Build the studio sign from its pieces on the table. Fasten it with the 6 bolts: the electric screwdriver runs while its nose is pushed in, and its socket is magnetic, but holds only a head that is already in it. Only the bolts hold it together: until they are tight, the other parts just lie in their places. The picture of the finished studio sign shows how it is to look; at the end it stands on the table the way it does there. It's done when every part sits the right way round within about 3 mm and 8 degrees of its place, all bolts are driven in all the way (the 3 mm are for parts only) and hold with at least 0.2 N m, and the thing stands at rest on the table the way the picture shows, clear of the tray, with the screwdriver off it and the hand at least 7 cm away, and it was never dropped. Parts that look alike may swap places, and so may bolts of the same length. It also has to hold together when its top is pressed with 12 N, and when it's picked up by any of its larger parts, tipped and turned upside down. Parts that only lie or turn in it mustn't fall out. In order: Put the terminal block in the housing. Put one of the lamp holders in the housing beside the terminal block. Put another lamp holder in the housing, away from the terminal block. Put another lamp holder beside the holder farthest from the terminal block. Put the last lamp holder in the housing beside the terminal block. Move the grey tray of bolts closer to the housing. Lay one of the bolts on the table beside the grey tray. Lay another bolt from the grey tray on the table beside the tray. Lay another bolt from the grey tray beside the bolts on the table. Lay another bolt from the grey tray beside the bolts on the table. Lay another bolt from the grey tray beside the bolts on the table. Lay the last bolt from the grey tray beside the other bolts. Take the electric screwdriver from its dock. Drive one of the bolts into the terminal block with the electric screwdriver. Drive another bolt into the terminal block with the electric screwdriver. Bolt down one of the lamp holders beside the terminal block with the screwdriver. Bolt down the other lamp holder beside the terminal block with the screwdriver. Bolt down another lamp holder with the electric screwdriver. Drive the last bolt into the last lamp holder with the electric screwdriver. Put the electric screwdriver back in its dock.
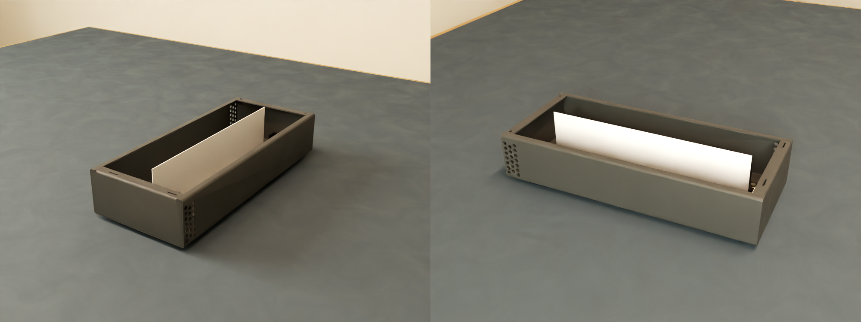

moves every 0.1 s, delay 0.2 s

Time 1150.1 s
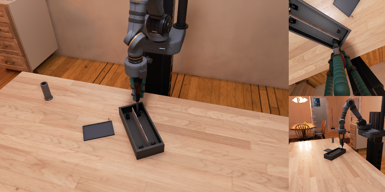C540 R490687476501600499400501500031e501559499

hold
R500504500
hold
hold
hold
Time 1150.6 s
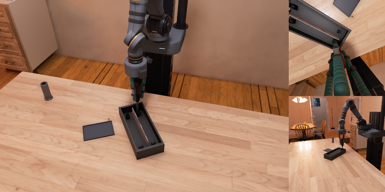C540 R490687476501600499400501500031e500560499

hold
R500504500
hold
hold
hold
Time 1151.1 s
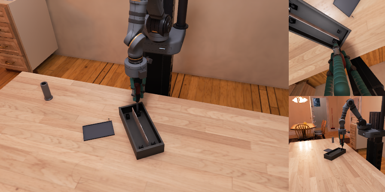C540 R490687476501600499400501500031e500560499

R500504500
hold
hold
hold
R500504500
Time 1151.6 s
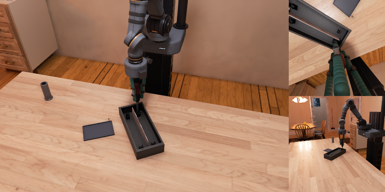C540 R490687476501600499400501500031e500560499

hold
hold
hold
hold
hold
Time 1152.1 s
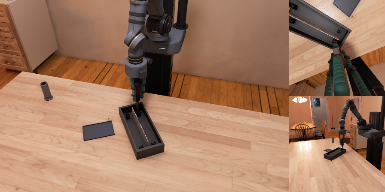C540 R490687476501600499400501500031e500560499

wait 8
Re485498489
hold
R499503500
R499501499
R501497500
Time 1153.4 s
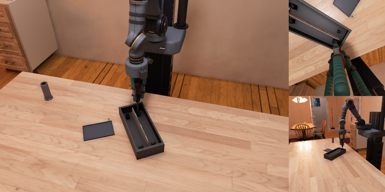C540 R490687476501600498400501500031e496558497

R500494500e507498508
R499488500
R500482500
R501480501
R500482500
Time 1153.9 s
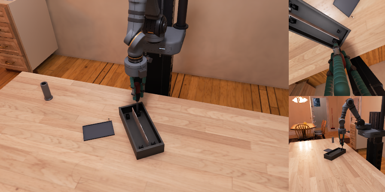C540 R490683476501600499400501500031e500556502

R500487500
R500492500
R501496500
hold
hold
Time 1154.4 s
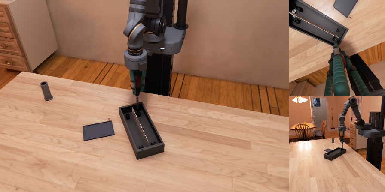C540 R490676476501600499400501500031e502553508

hold
hold
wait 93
R499496500
R499491501
R499484501
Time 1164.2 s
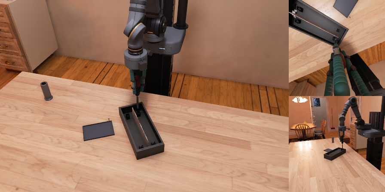C540 R490676476501600499400501500031e502553508

R498477500500501499500
R492475501499504496500
R483476504497508492500
R473483509496514486500
R464491512496520481500
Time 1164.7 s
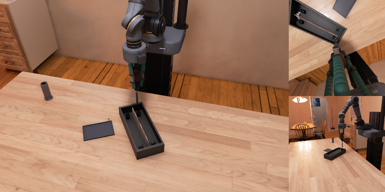C540 R488666476504600497400504504031e501550518

R459500511497524476500
R458506511499527474500
R458510512501530473500
R459513513503532473500
R462517515506534473500
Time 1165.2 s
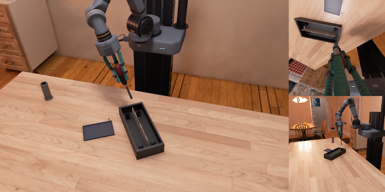C540 R468665482539591484420542542031e466555518

R465521516508536473500
R469524518509537474500
R473526520509538476500
R478526521509538477500
R483527522508538477500
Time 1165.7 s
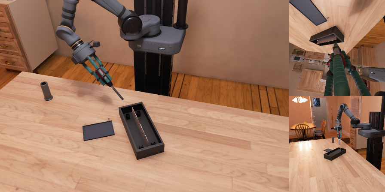C540 R450676491562567459490559580031e425575529

R488527521505537478500
R493527520502535479500
R496529518500532480500
R498533517498530481500
R499534513497525483500
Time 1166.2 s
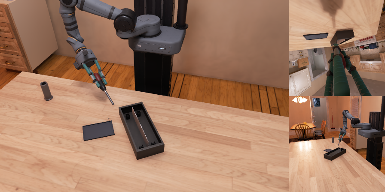C540 R443689500549548428559542568031e409594554

R500532509496519487500
R502526503498512491500
R503520498499507495500
R502513496500503498500
R501507496
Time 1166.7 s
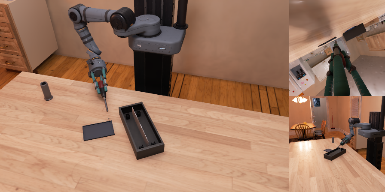C540 R443707506525531408592522533031e408629582

R501503498
hold
hold
hold
hold
